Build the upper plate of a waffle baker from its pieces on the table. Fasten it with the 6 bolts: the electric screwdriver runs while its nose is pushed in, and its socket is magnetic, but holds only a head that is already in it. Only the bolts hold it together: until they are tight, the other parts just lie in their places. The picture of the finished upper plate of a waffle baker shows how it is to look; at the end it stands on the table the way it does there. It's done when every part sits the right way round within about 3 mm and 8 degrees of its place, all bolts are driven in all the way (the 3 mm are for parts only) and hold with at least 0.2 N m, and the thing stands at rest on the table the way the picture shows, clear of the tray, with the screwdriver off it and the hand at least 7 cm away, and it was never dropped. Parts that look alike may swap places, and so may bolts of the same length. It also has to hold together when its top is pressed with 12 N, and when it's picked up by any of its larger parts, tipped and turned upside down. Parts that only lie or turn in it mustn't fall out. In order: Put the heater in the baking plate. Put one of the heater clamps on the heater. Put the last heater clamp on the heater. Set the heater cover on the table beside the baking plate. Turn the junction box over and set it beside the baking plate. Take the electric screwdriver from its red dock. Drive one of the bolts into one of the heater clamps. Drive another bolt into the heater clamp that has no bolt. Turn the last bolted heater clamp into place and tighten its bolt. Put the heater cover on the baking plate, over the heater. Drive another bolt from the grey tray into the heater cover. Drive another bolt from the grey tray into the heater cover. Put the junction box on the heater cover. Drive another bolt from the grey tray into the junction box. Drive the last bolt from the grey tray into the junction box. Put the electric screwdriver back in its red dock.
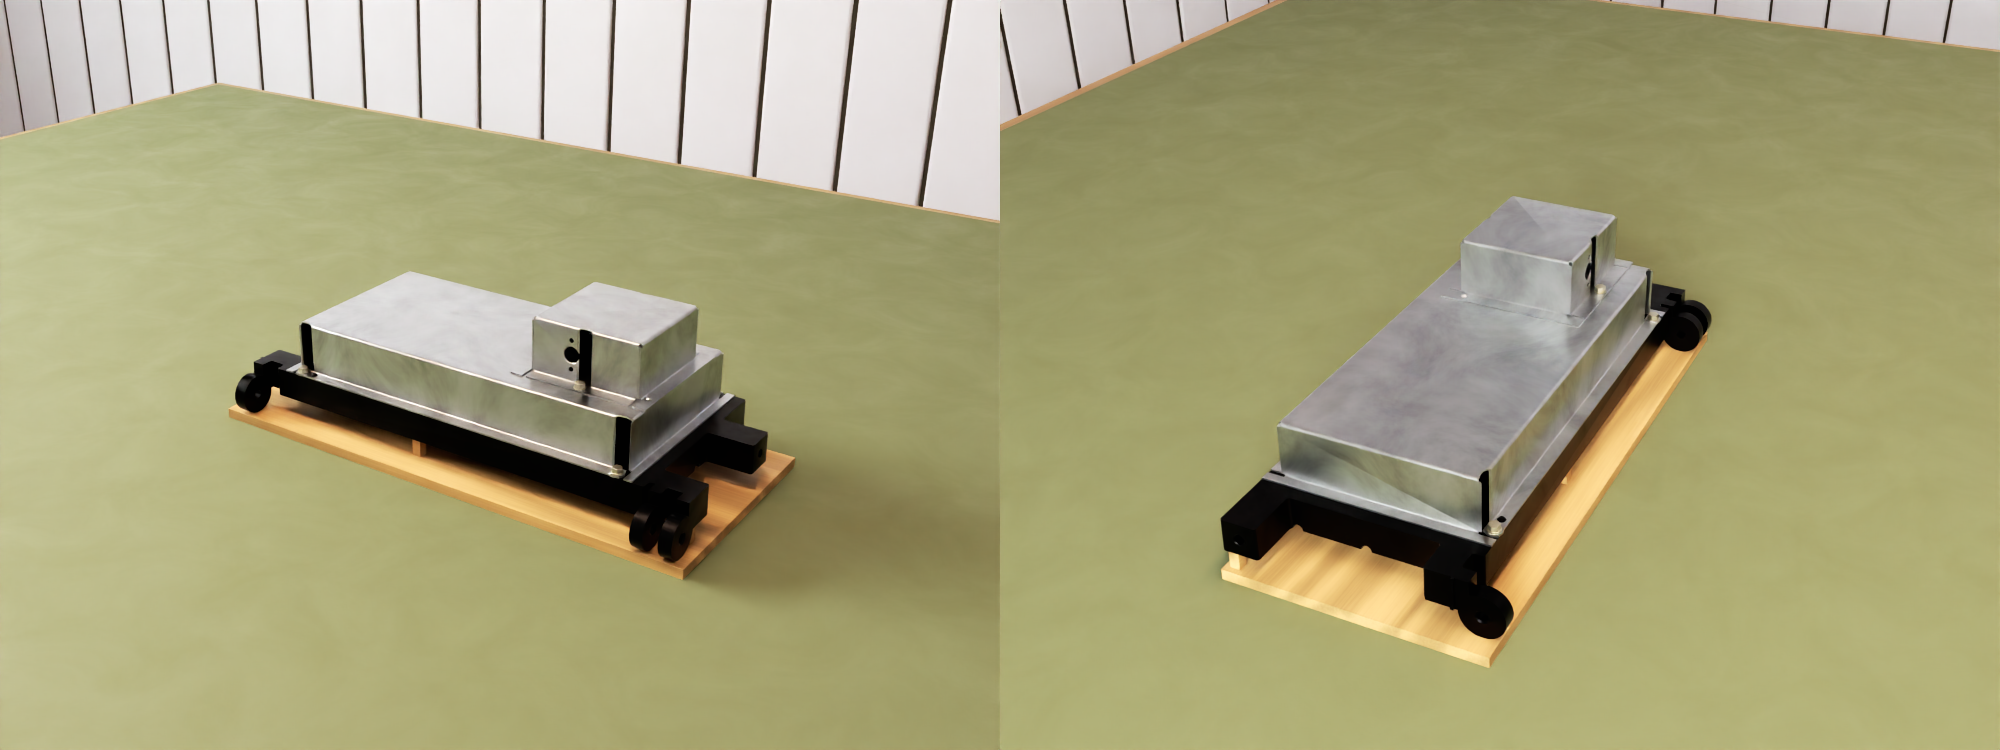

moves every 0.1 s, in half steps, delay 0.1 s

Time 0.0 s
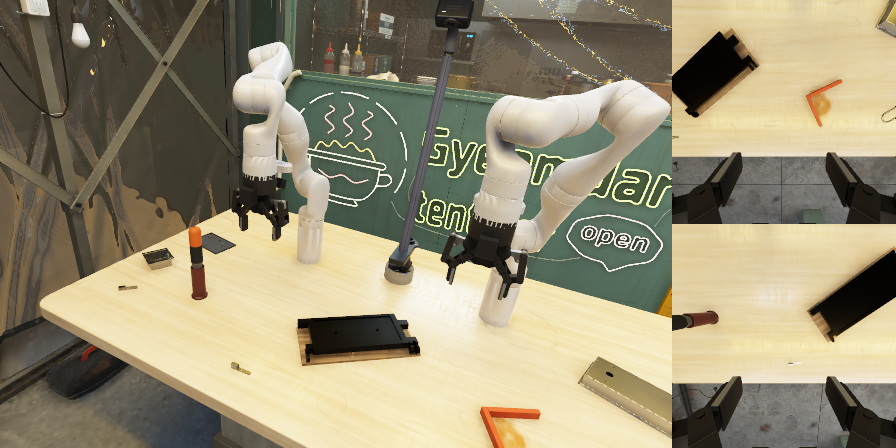C525 R465606459499600500590501457085e459513535 L579600406500600500590500456086e647516443

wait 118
L507504496500496500500
L516512492500490500496
L533524481500478500500
L546534471500468500492
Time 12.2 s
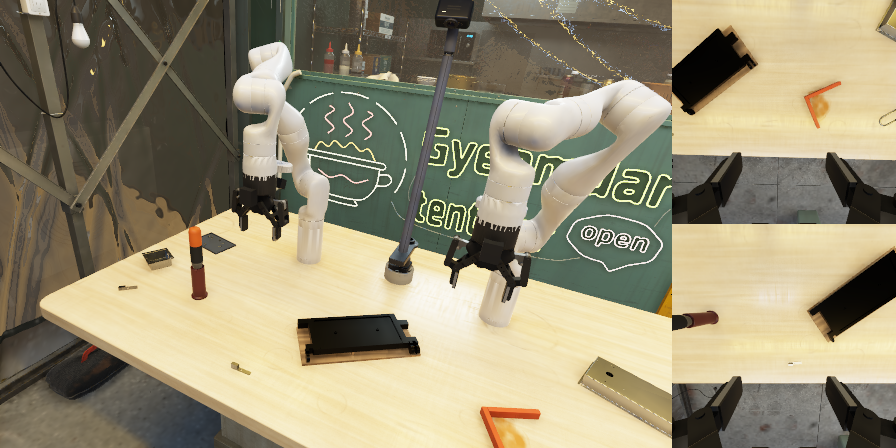C525 R465606459499600500590501457085e459513535 L581602405500600500592500461086e648516443

L562546463500460500500
L572554460501452502496
L580556458500448500500
L581554455500448500496
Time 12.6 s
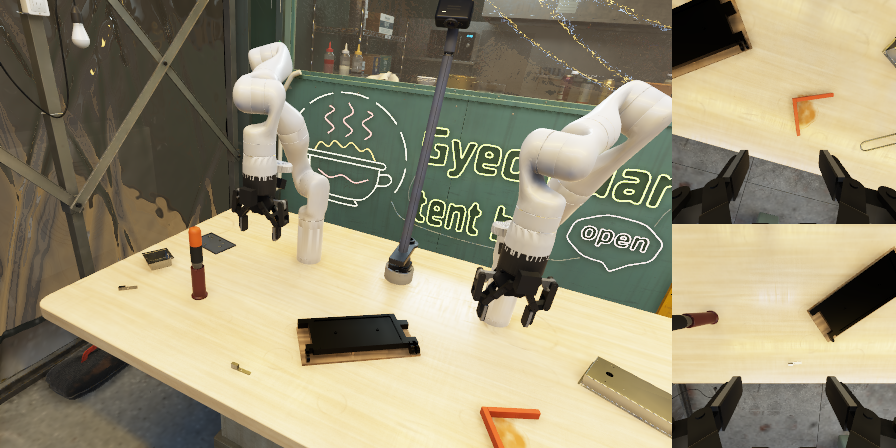C525 R465606459499600500590501457085e459513535 L594612398500600501600500492074e653516444

L577554457498448501500
L578556455498446501496
L578558455500446500500
L581562453500448500495
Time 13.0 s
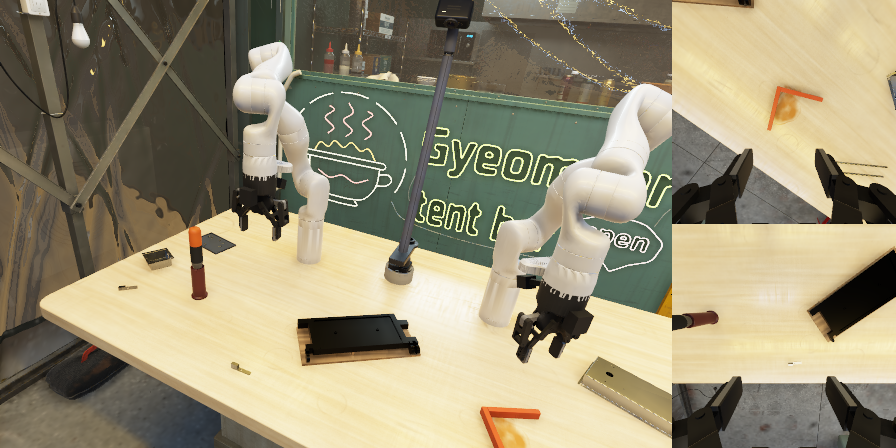C525 R465606459499600500590501457085e459513535 L608622389500600500597500525067e658517444

L582564455500448500500
L579560456498448501500
L580558454497448499500
L580556454497448499495
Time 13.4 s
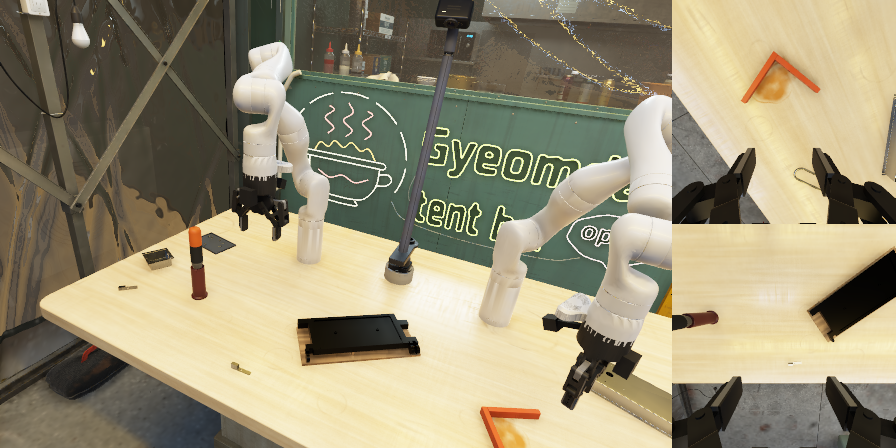C525 R465606459499600500590501457085e459513535 L627637378499600501577500564062e663521438

L579556452499446498500
L577554453500446500500
L573554450498448501500
L579554452497448499500
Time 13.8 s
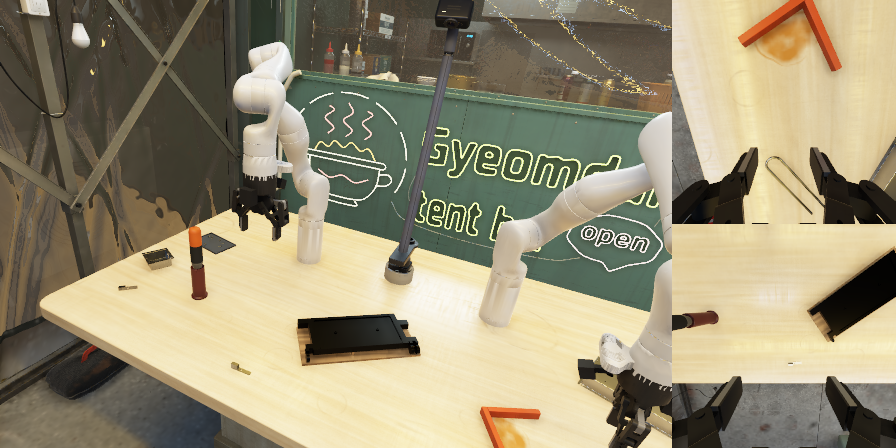C525 R465606459499600500590501457085e459513535 L643649368500600501546500589057e667528431

L577556453499448498500
L580556454500448500500
L574552456498452501500
L567546465497456499496
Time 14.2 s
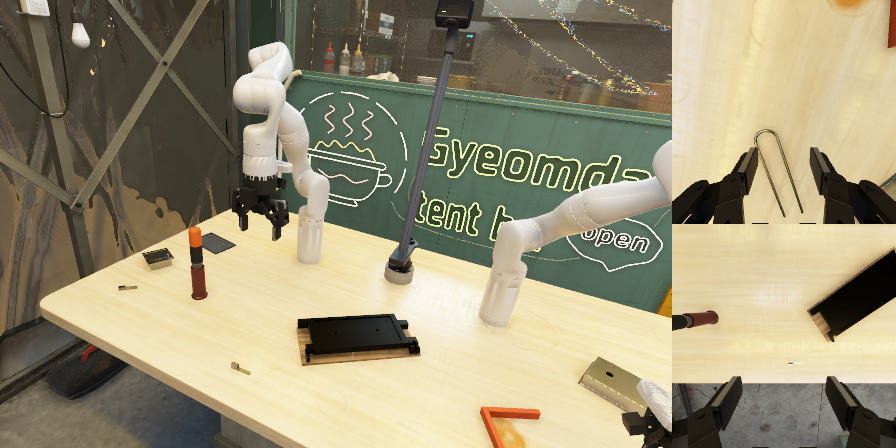C525 R465606459499600500590501457085e459513535 L657659359500600501514499599057e671536422

L546534471499466498500
L534524480499476498500
L519514488500488500500
hold
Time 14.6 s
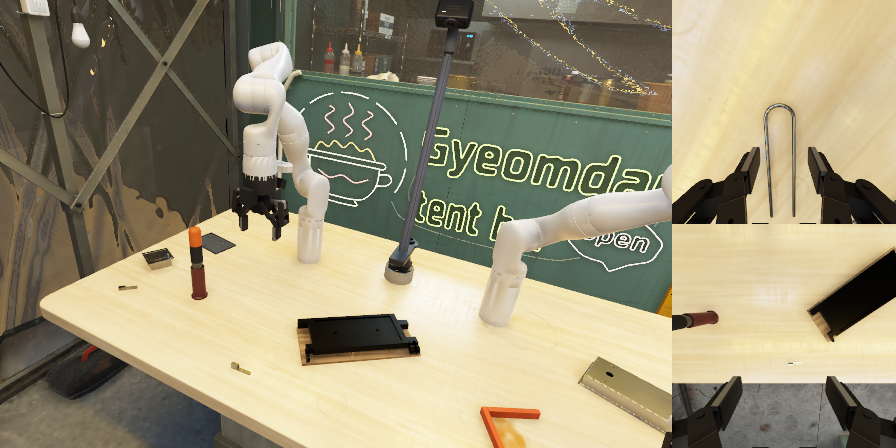C525 R465606459499600500590501457085e459513535 L669667352500600500487500599053e675543417

L500500500
L500498500497500499500
hold
hold
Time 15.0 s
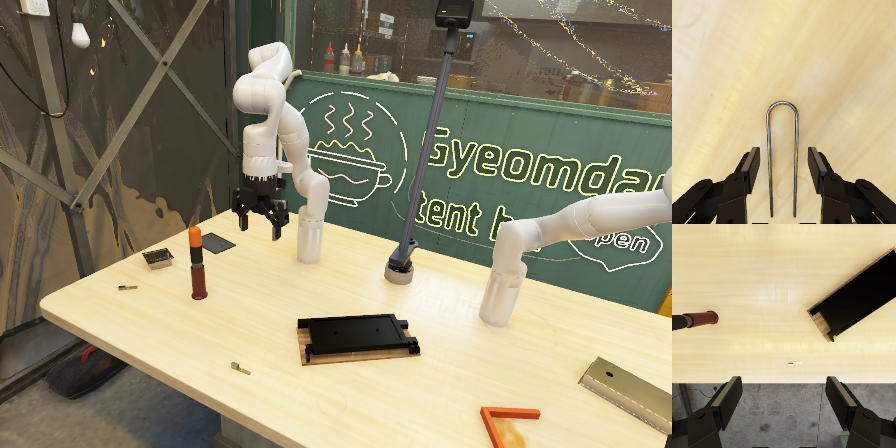C525 R465606459499600500590501457085e459513535 L669667351500600500486500599053e675544417

hold
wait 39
L500506500
L502512499
L502522499
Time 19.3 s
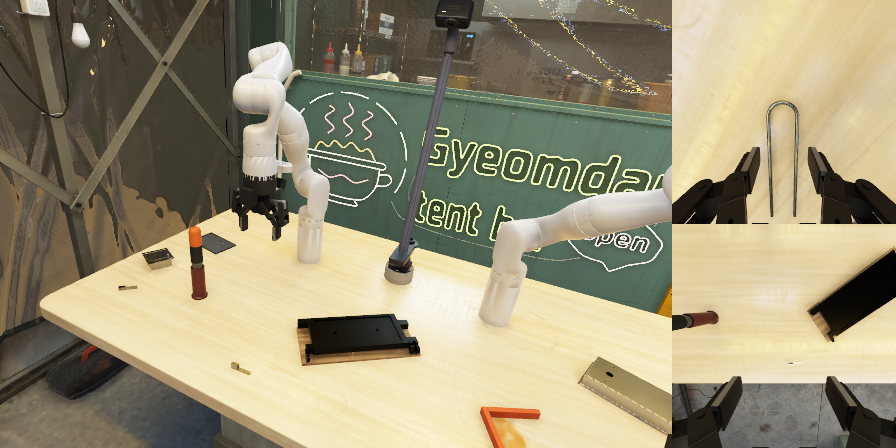C525 R465606459499600500590501457085e459513535 L670668351500600499486501599053e675544417

L504528498
L503530501
L504530503
L502522499
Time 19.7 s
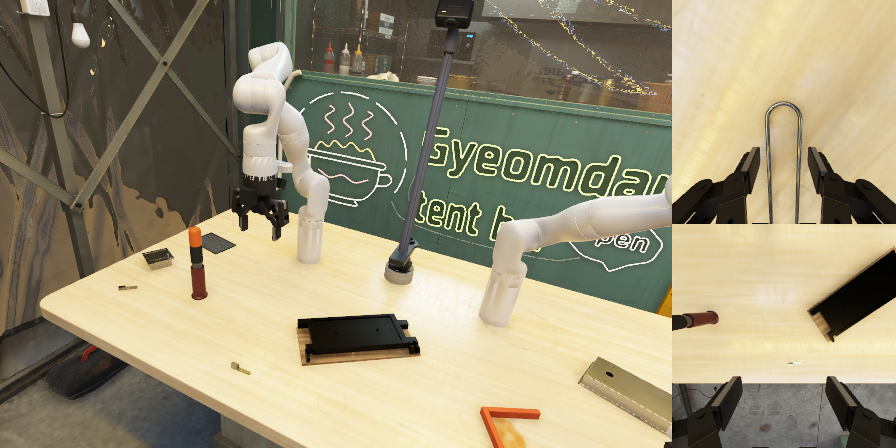C525 R465606459499600500590501457085e459513535 L670672351500600500486500599053e676547415

L502512499
L502504499
hold
hold
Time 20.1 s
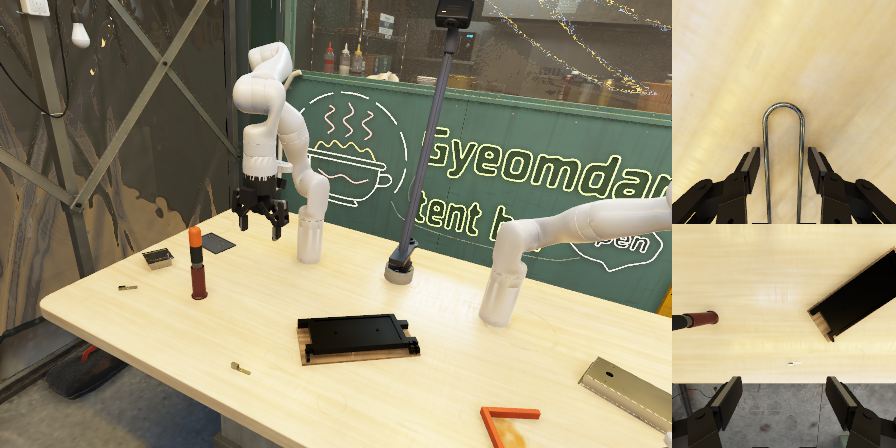C525 R465606459499600500590501457085e459513535 L671676351500600500486500599053e676548414

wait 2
L498502501
L498504501
L500506500
L500506500
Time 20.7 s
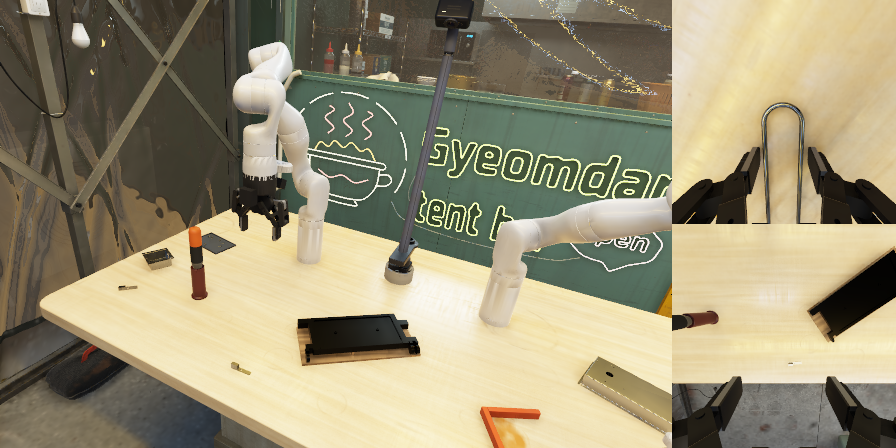C525 R465606459499600500590501457085e459513535 L671677351500600499486501599053e676548414

L499506498
L500506500
L500508500
L501510502
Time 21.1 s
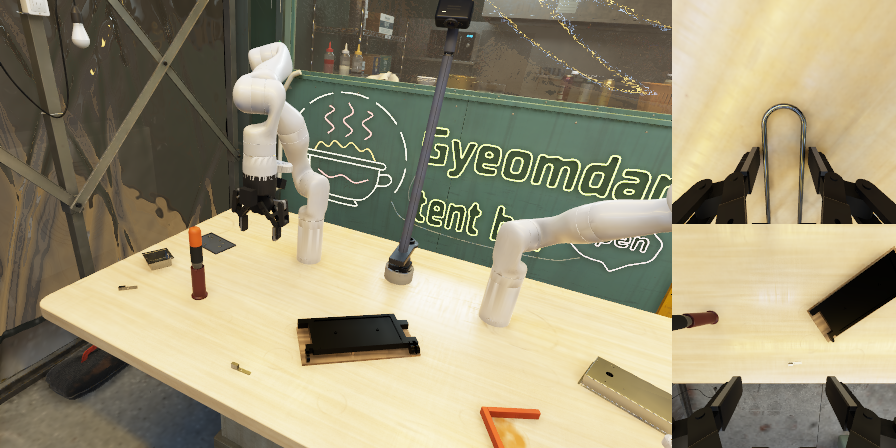C525 R465606459499600500590501457085e459513535 L670678351500600499486501599053e676549413

hold
L500500500
hold
hold
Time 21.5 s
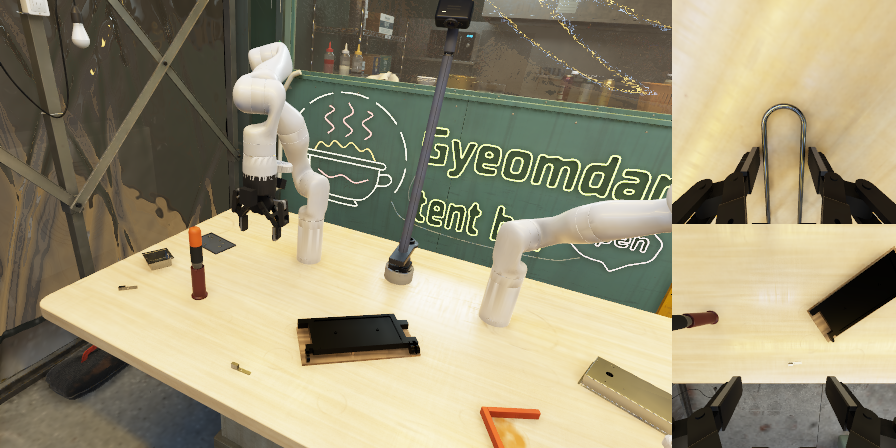C525 R465606459499600500590501457085e459513535 L670678351500600500486500599053e676549413

L500500500
hold
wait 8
L500500500500500500460
L501500502500500500460
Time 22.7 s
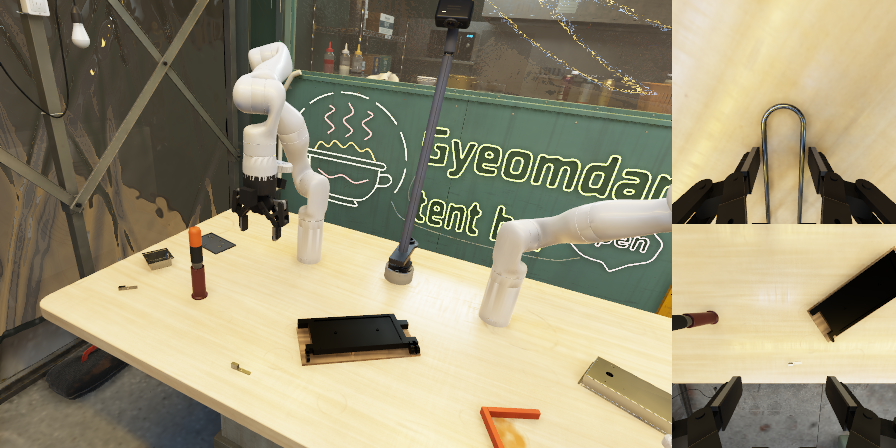C525 R465606459499600500590501457085e459513535 L670678351500600500486500599053e676549413

L500500500500500500460
L500504500500500500490
L500504500500500500490
L500504500500500500490
hold
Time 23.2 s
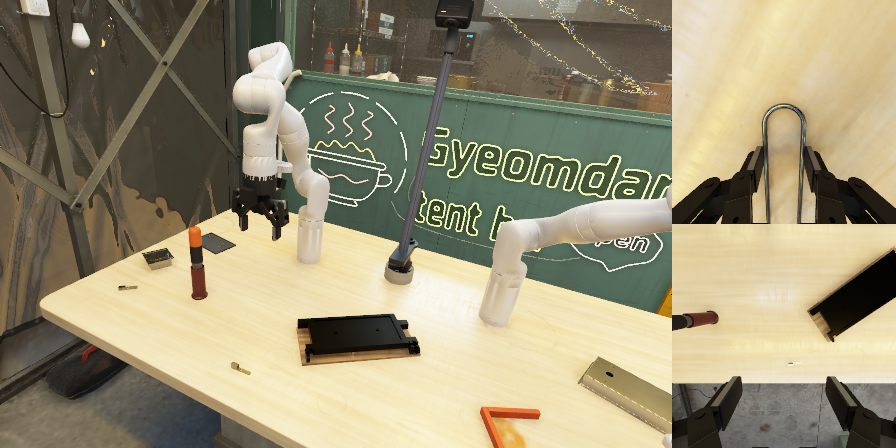C525 R465606459499600500590501457085e459513535 L670677351500600500486500599044e676549413

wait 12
L500500500
L500494500
L496484505
L489472508
L474468518
L454470533
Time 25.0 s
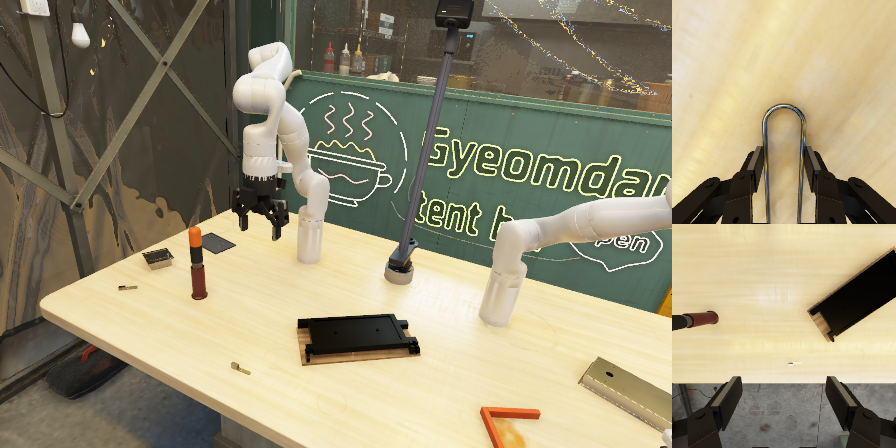C525 R465606459499600500590501457085e459513535 L669675352500600500486500599044e676547415

L433476544
L416486555
L405494561
L403496565
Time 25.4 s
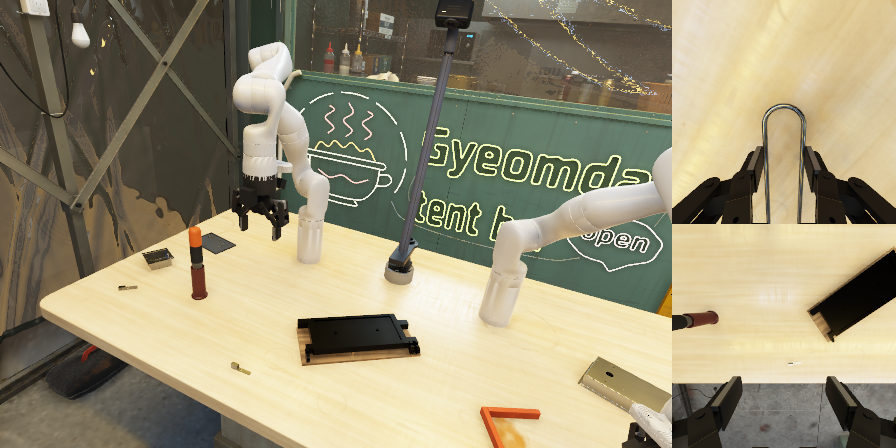C525 R465606459499600500590501457085e459513535 L656670361500600500486500599044e668538419

L405492564500498500500
L402492563
L404492562
L405496564
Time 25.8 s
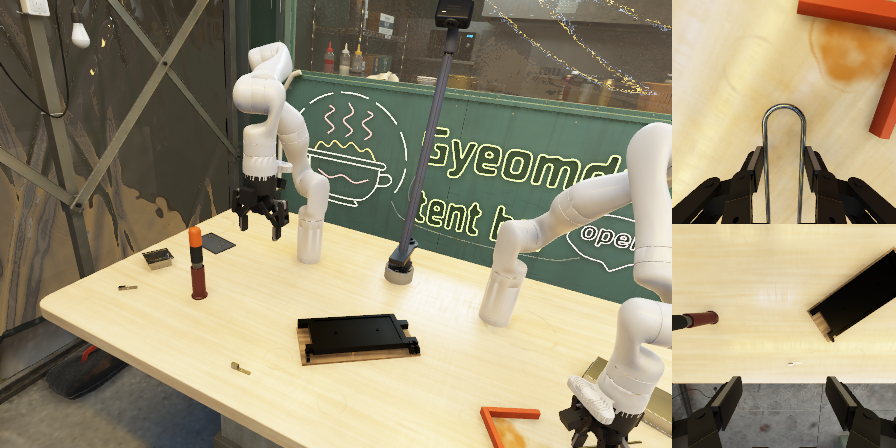C525 R465606459499600500590501457085e459513535 L636669374500600499485501599044e656530424

L406498565
L404496566
L404496566
L406496565500498500500
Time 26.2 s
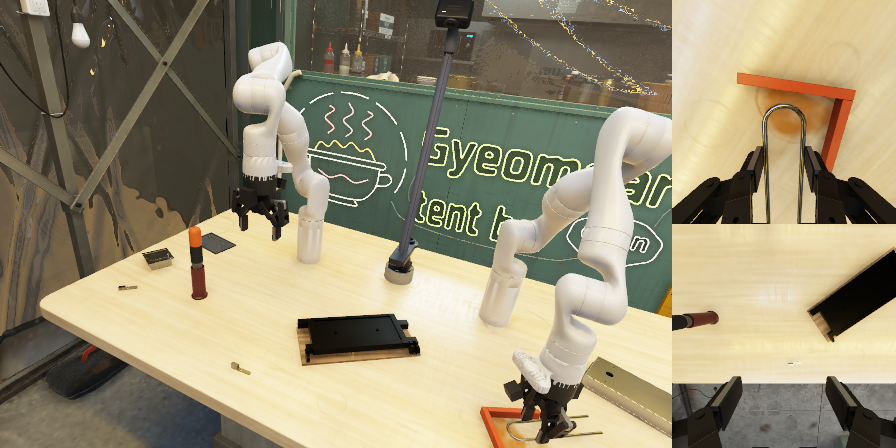C525 R465606459499600500590501457085e459513535 L616668388500600500485500599044e642526428

L406496565
L405492564
L405490564
L405492564
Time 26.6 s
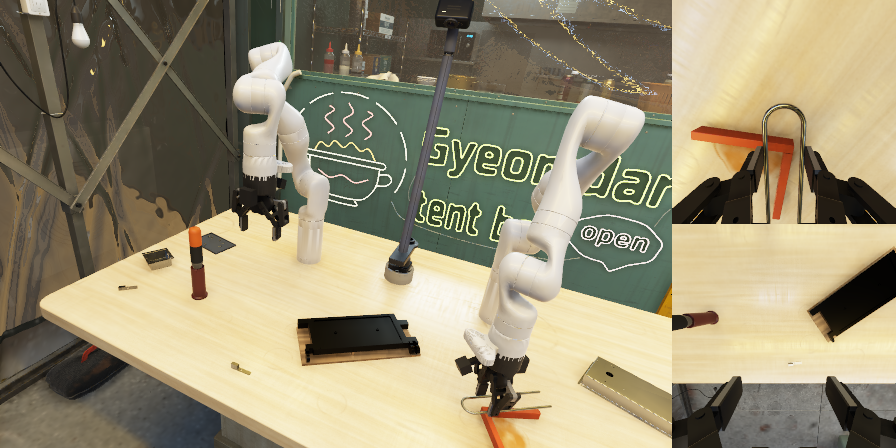C525 R465606459499600500590501457085e459513535 L598668400500600499484501599044e628523433

L406494565
L405494568
L406494570501498502500
L406496570
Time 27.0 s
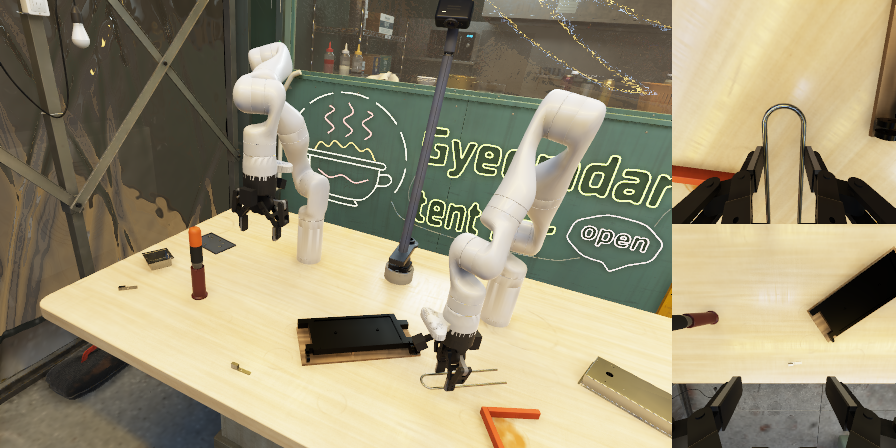C525 R465606459499600500590501457085e459513535 L575666415500600500484500599044e615522440

L405496568
L401496565
L403496565
L406498563500500500500
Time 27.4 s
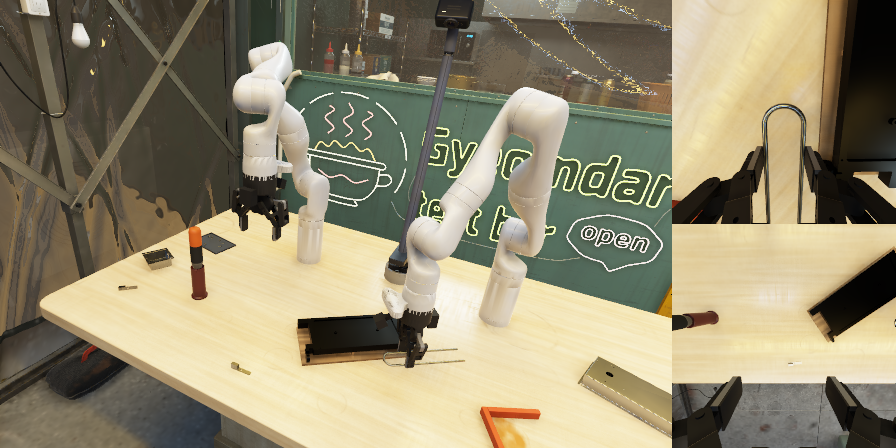C525 R465606459499600500590501457085e459513535 L555665429500600500483500599044e602523446

L407498564
L405496564
L408500562500498500500
L414502556
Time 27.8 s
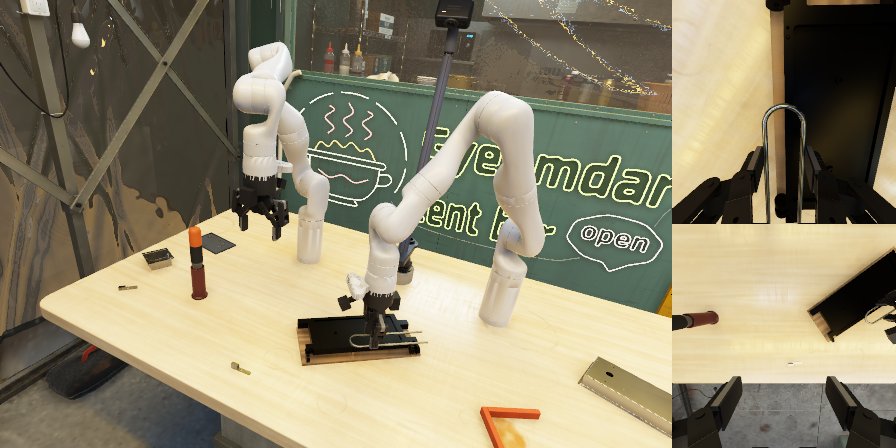C525 R465606459499600500590501457085e459513535 L535664443500600500483500599044e588527453

L430506548
L446510535
L469514519
L486514507
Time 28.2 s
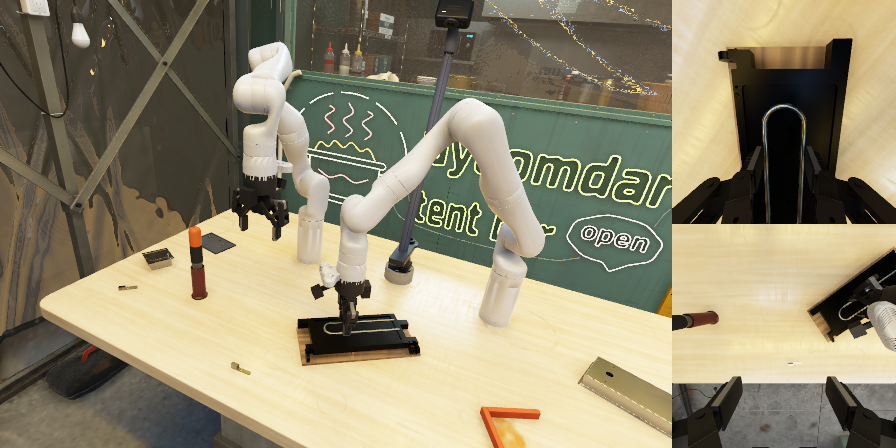C525 R465606459499600500590501457085e459513535 L520665453500600500482500598044e578532458

L496510502
hold
hold
hold
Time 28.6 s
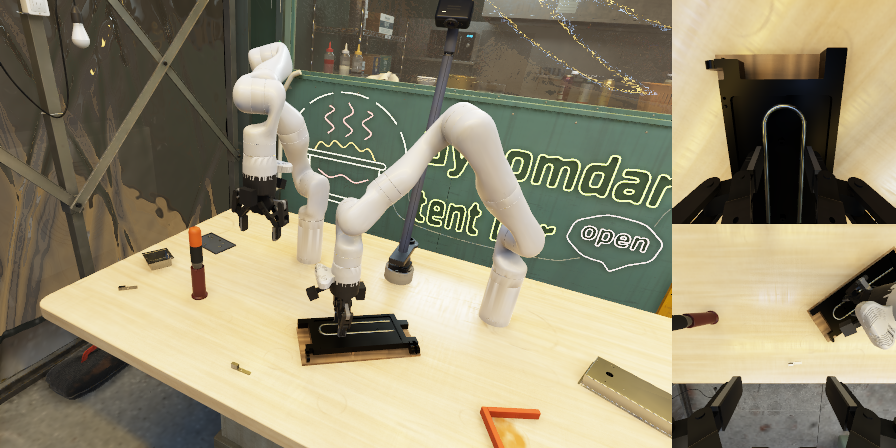C525 R465606459499600500590501457085e459513535 L518668454500600500482500598044e576534459

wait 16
L501502497
L501504497
L501506497
L501504497
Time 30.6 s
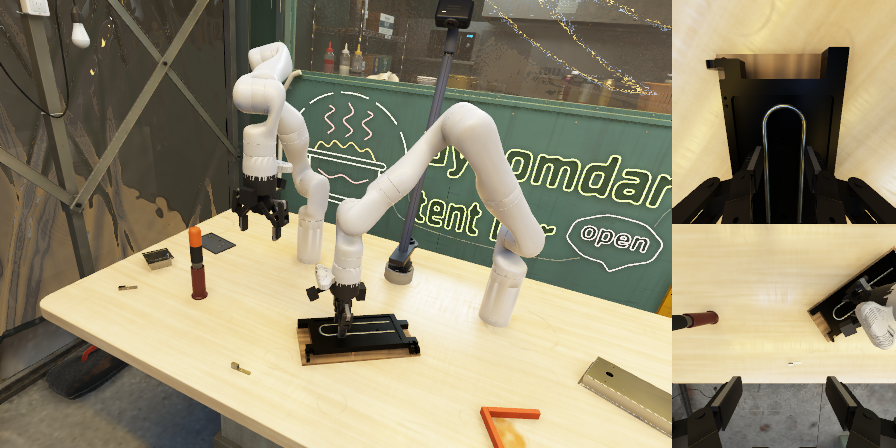C525 R465606459499600500590501457085e459513535 L518668454500600500482500598044e576534458

L501504497
L501502497
hold
L499500498
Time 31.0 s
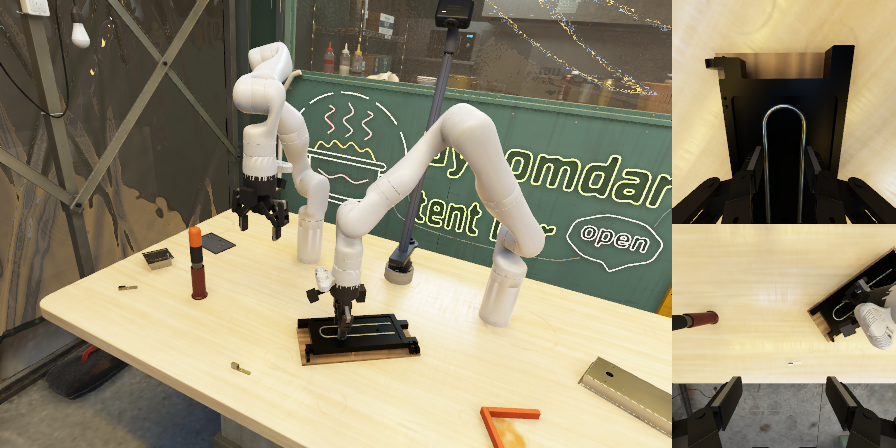C525 R465606459499600500590501457085e459513535 L518669453500600500482500598044e575534458

hold
hold
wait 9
L501500502
hold
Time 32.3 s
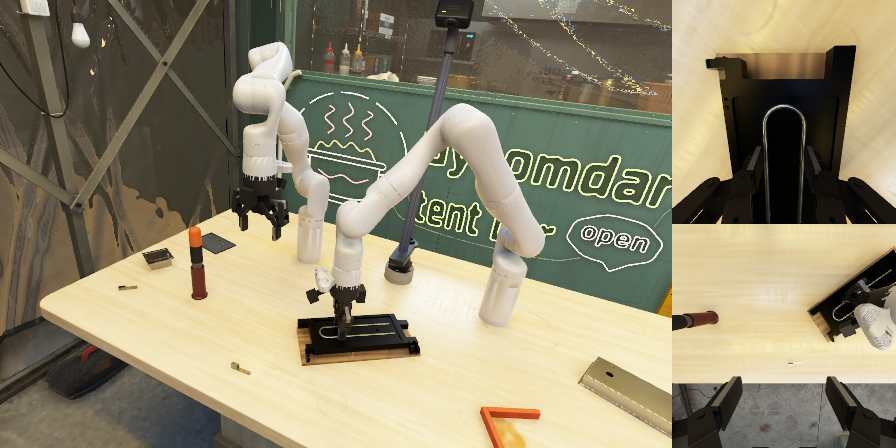C525 R465606459499600500590501457085e459513535 L518669453500600500482500598044e575534458

hold
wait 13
L500502500
L500504500
L500506500
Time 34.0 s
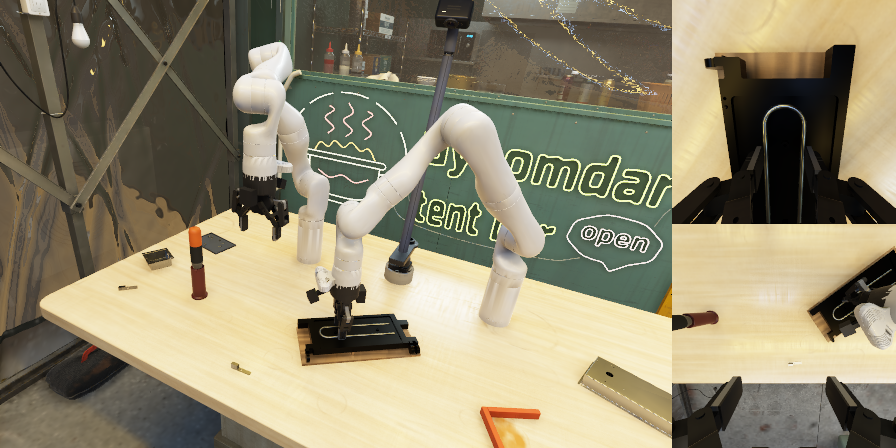C525 R465606459499600500590501457085e459513535 L518669453500600500482500598044e575534458

L500504500
L500506500
L501508502
L500500500
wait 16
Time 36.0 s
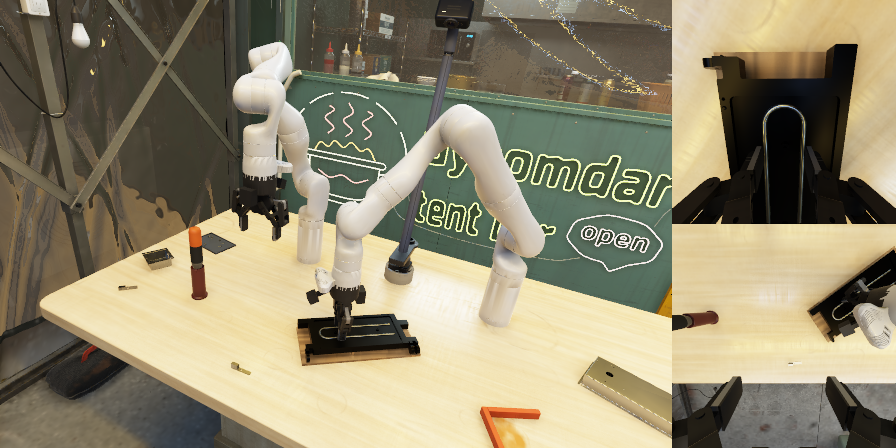C525 R465606459499600500590501457085e459513535 L518670453500600500482500598044e575535458

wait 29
L500500500500500500514
L500500500500500500510
hold
hold
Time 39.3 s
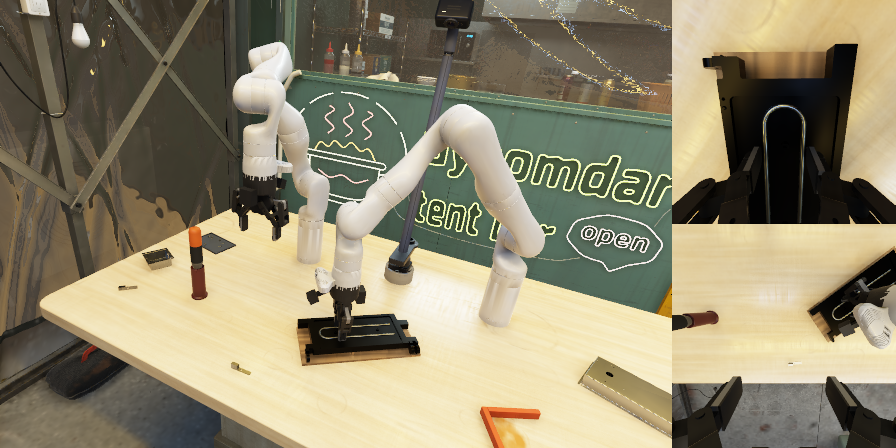C525 R465606459499600500590501457085e459513535 L518670453500600500482500598050e575535458

hold
hold
hold
R498508496500506500500 L500498500
R497516490500512500490 L501496502
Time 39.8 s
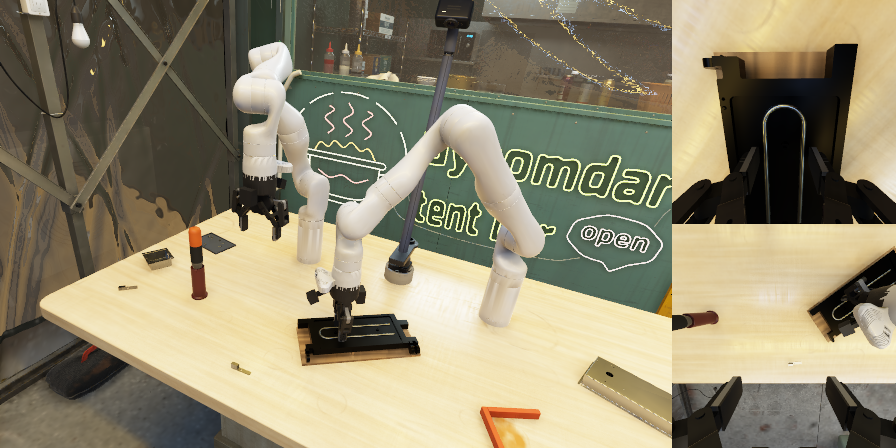C525 R465606459499600500590501457085e459513535 L518670453500600500482500598054e575535458

R495532482500522500500 L501488502
R492544477500532500481 L503478501
R491558471500542500500 L504466498
R489564463500548500492 L508458494
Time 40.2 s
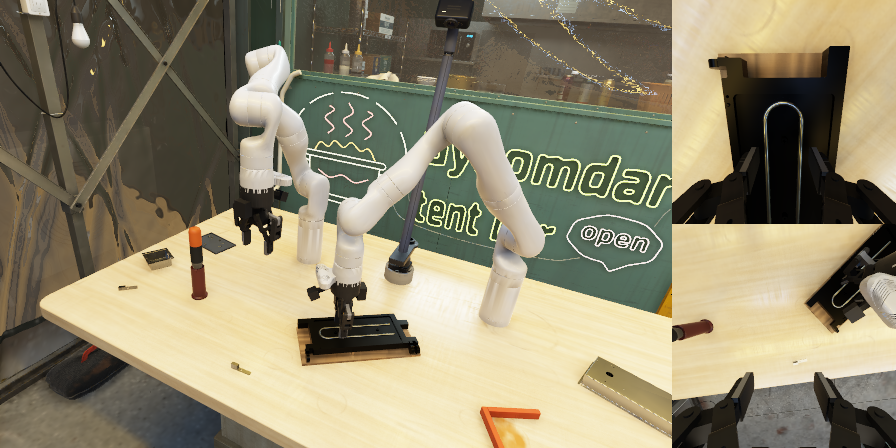C525 R464614455499600500580501440066e458515531 L519667453499600500482500598054e576533458

R490570460500550500500 L519452488
R488572461498550501492 L534450482
R492570463498550501500 L555456471
R494570463498552501493 L573464462
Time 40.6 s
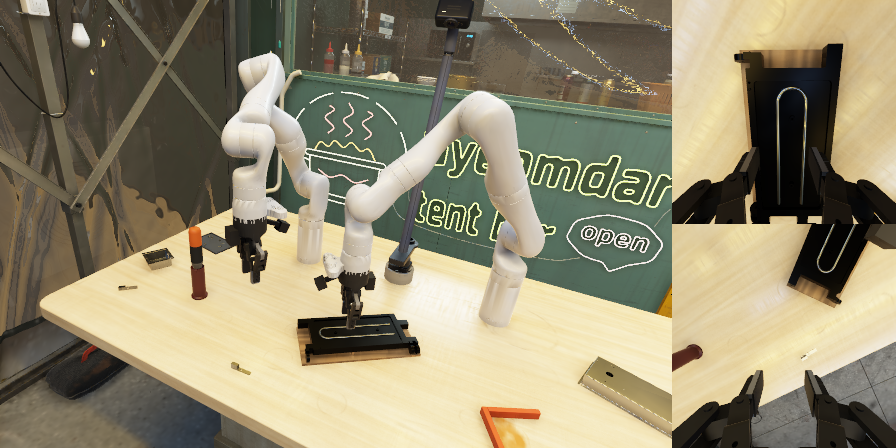C525 R462629446499600501553501415047e456520520 L524657451499600500482500598054e584527459

R493570461498552501500 L588472456
R490568460498550501495 L589474455
R488566461498550501500 L591476454
R488566461498550501500 L591476454
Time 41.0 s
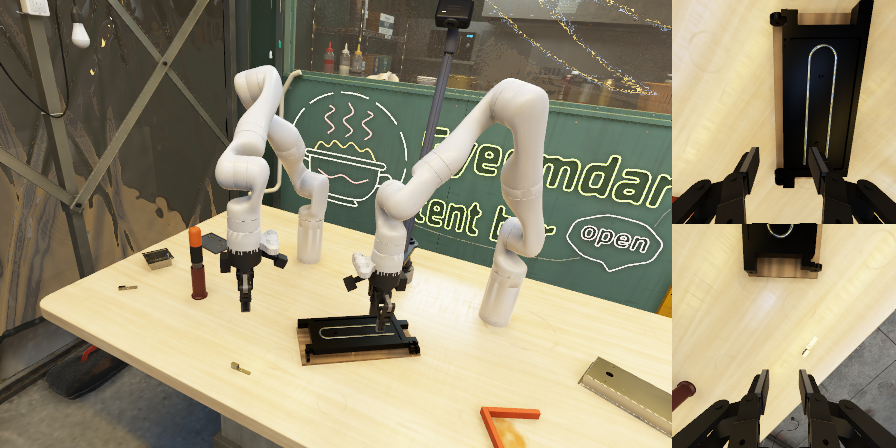C525 R460643438499600501518502402033e456527508 L542651441499600500482500598054e598519457

R491568462498552501500 L590474453
R488568461498550501493 L593474449
R490562464498544501500 L594472451
R489554470498538501500 L596470450
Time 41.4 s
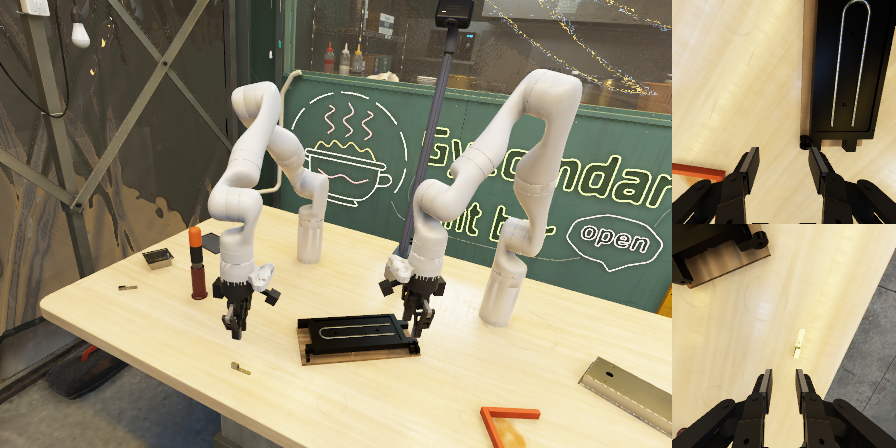C525 R459658430499600502481502402026e457535497 L561645431499600500482500598054e614514458

R494538476497530499500 L593472449
R495526487499520498500 L593472449
R498512492498510501500 L594474451
L591474450
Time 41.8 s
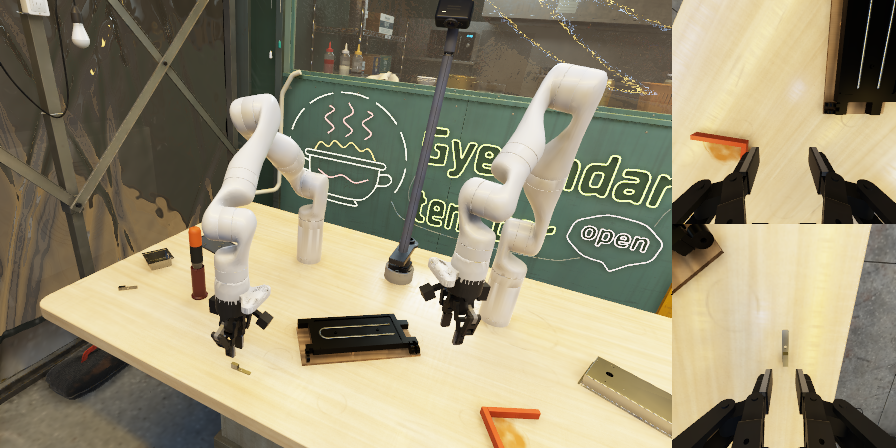C525 R457665426500600501462501407026e457542490 L581639421499600500482500598054e627510461

L581476455
L568478462
R500500500 L550484471
L535490481
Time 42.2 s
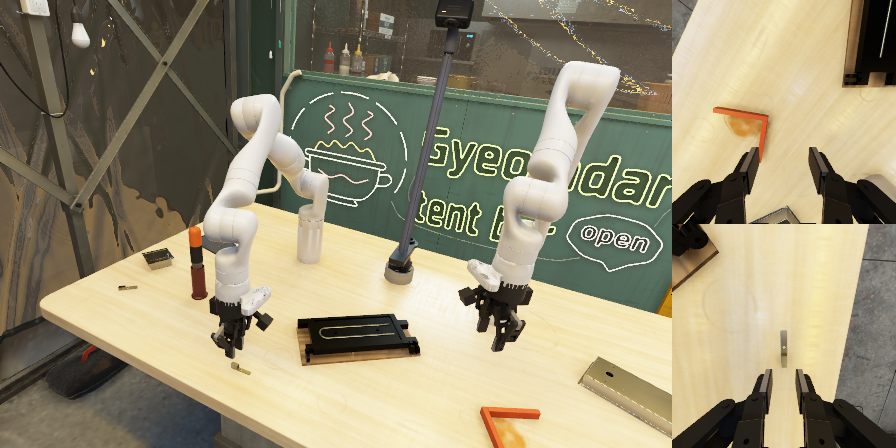C525 R457666425499600501462501408026e458542490 L596634413499600500482500598054e635508465

L517494489
L506498495
hold
hold
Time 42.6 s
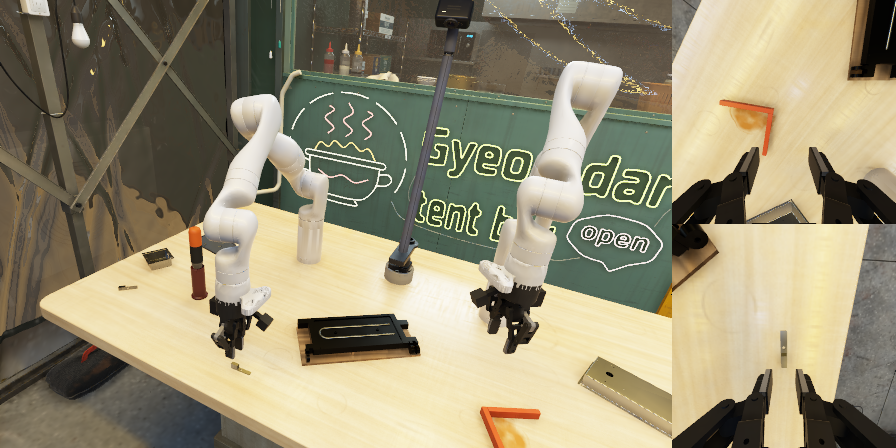C525 R457666425499600501462500408026e458542490 L601633410499600500482500598054e636508465

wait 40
R500502500
R500506500
R500514500502498499500
R500522500
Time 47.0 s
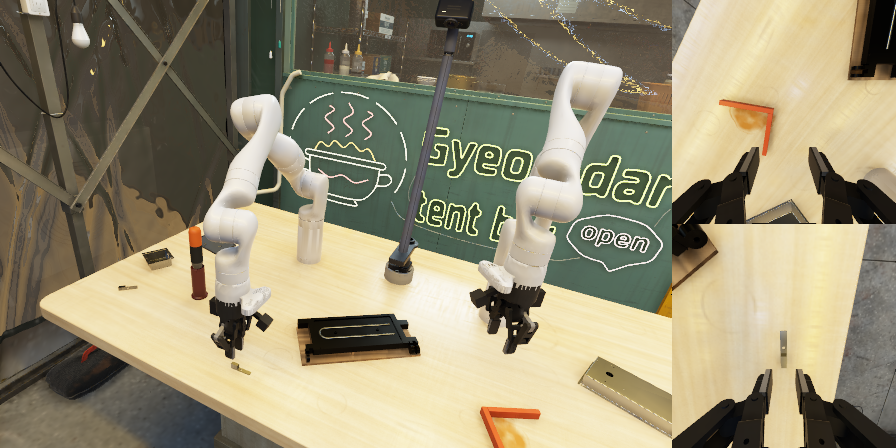C525 R457666425499600501462500408026e458542490 L600633410500600500482500598054e636508465

R502528499
R502532499500498500500
R502534499
R500526500
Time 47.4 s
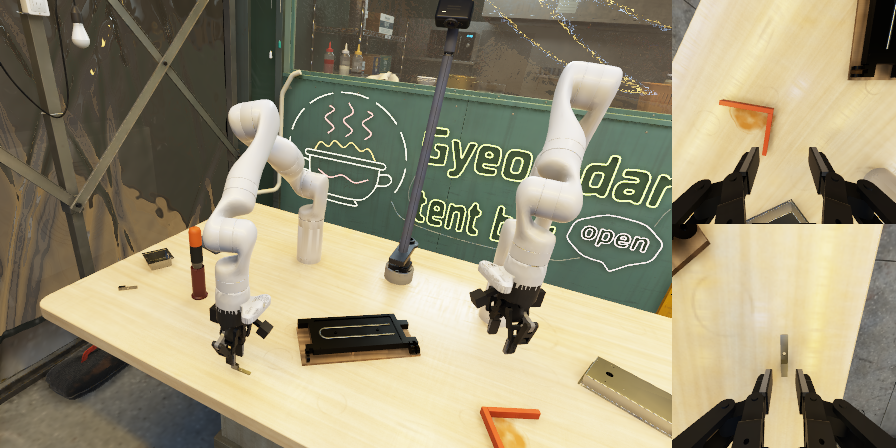C525 R458672425500600502463502407026e457545487 L600633410500600500482500598054e636508465

R501520502
R500512500
R500508500
hold
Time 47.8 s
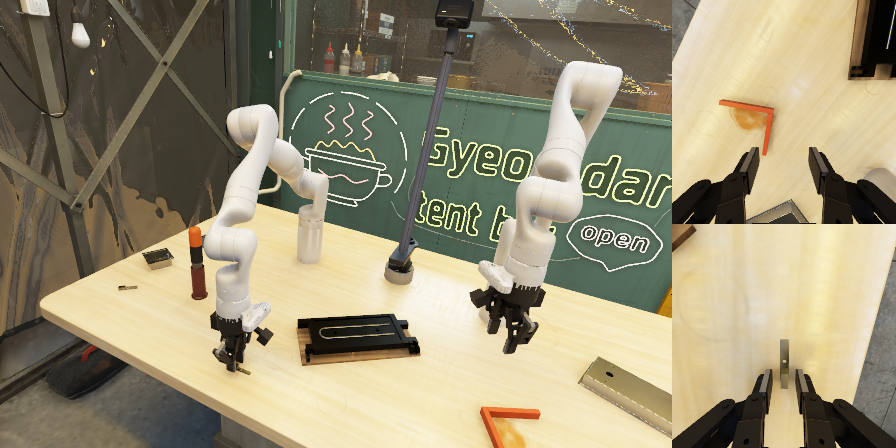C525 R458676425500600502464501407026e456547486 L600633410500600500482500598054e636508465

hold
hold
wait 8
R500500500500500500474
hold
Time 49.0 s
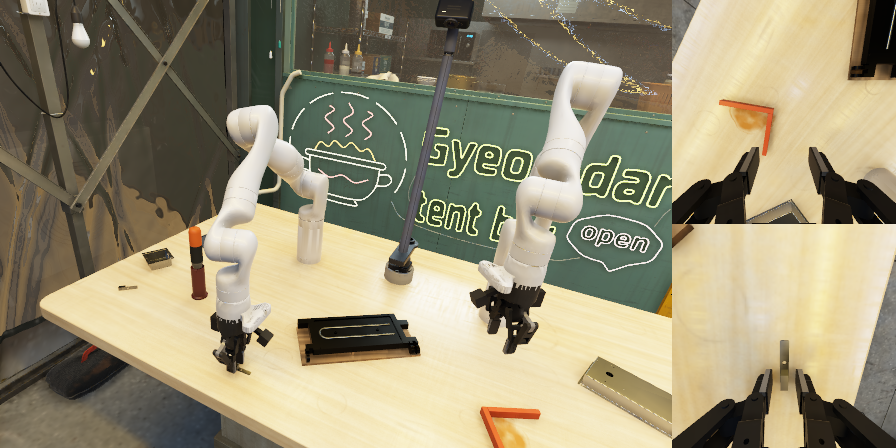C525 R458677425500600502464501407026e456547486 L600633410500600500482500598054e636508465

hold
hold
hold
hold
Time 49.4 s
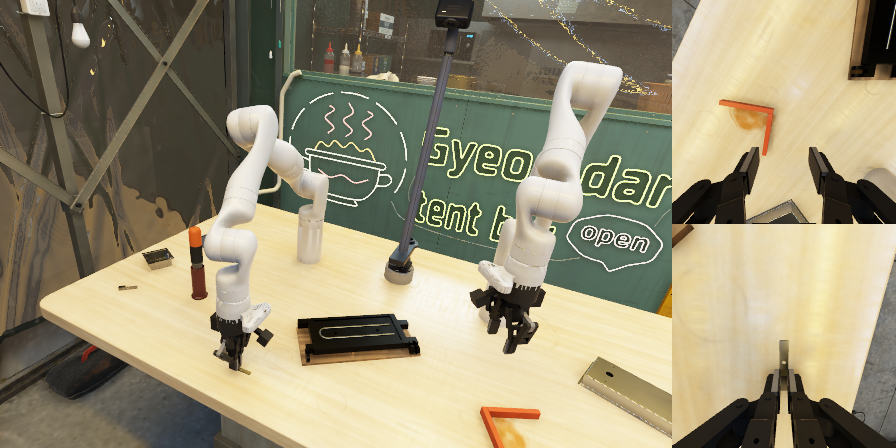C525 R458677425500600502464501407007e456547486 L600633410500600500482500598054e636508465

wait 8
R500498500
R498494501
R501486502
R506474503499502498500
R520466508500506500500
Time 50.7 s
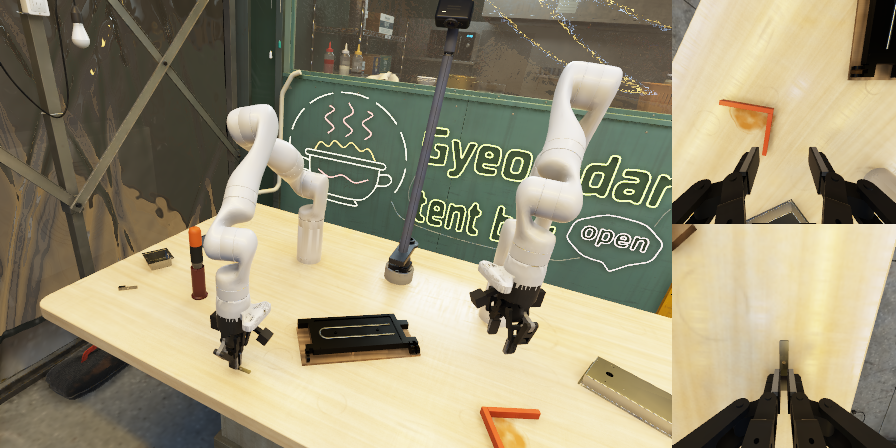C525 R458676425500600502464501407007e456547486 L600633410500600500482500598054e636508465

R537462514500512500500
R559462521500518500500
R574468529500524500500
R587474536500528500500
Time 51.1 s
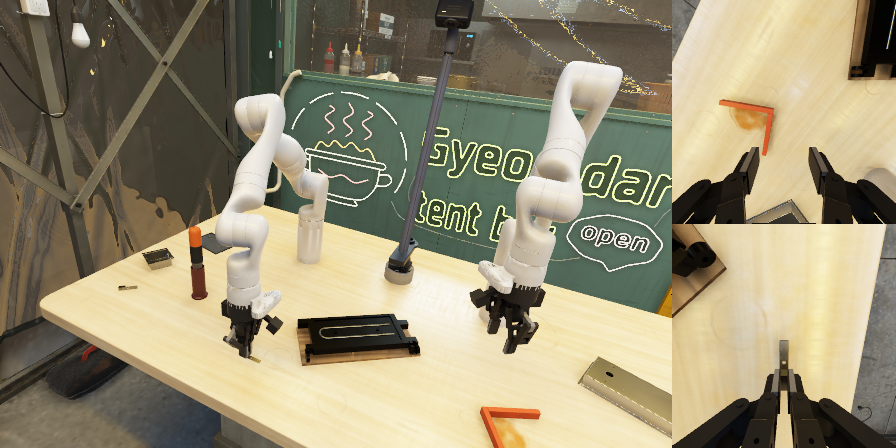C525 R463669428500600501458501409007e461540490 L601633410500600500482500598054e636508465

R593480539501530502500
R595480538500530500500
R595486543500530500500
R593490544500530500500
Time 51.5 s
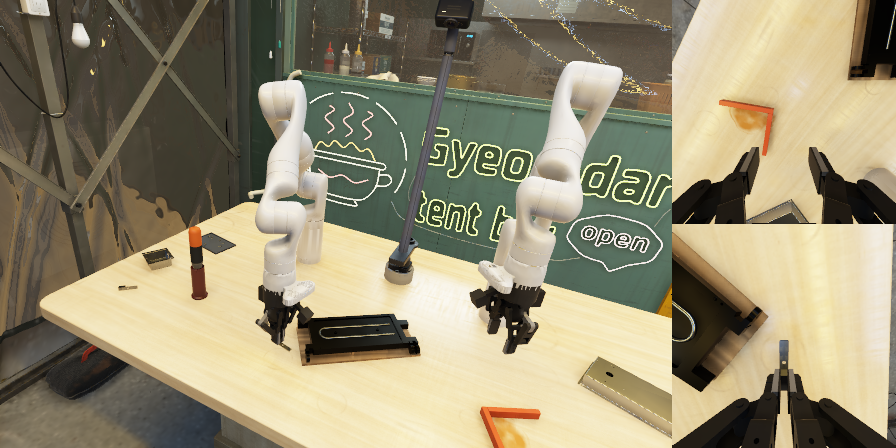C525 R484663436500600501438501422007e475531494 L600633410500600500482500598054e636508465

R596494545500530500500
R597494542502532499500
R597496542500532500500
R598496541500530500500
